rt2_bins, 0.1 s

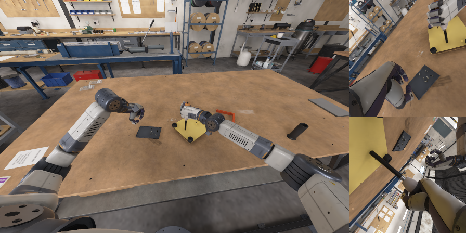R 692 74 169, 94 34 -5, -35 93 -11, 0, tips 35 64 103, 19 38 68, 5 37 68, -9 33 64, -22 31 62. L 538 300 143, 0 0 -100, -98 17 0, 3, tips 17 -33 106, 18 -60 108, 6 -43 74, -10 -41 66, -21 -39 60. Base. Head 12 42. Camera 130 17 584, 73 15 -67, 20 -98 0

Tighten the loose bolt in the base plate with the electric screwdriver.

0 128 128 128 128 128 128 255 128 128 127 128 128 128 128 128 128 127 128 128 128 128 128 128 128 128 128 128 128 246 128 128 128 128 128 128 128 128 128 128 128 128 128 128 128 128 128 128 128 128
